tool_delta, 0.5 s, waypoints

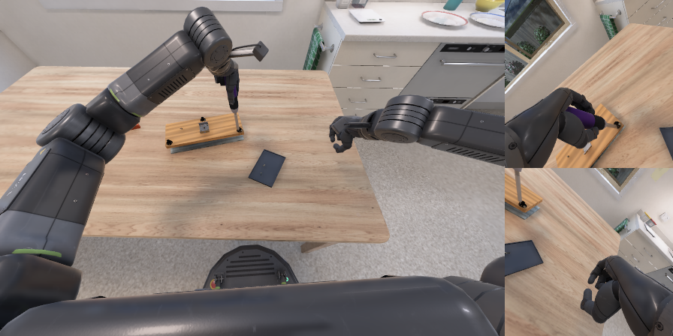R 260 417 350, 0 100 0, -6 0 100, 2, tips 18 34 107, 18 60 108, 7 43 74, -10 40 66, -21 39 60. L -62 339 489, 0 100 0, -6 0 -100, 23, tips 15 -26 124, 23 -64 125, 6 -64 125, -10 -43 56, -22 -42 51. Base. Head -3 53. Camera 559, 0 85 53, 100 0 0

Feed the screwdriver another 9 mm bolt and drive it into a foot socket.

R500500500500500500501t500500500i499501500m500500499r500500500l500500500 L500500499500500500485t501476492i499510497m500509497r500500500l500500500 B500500500
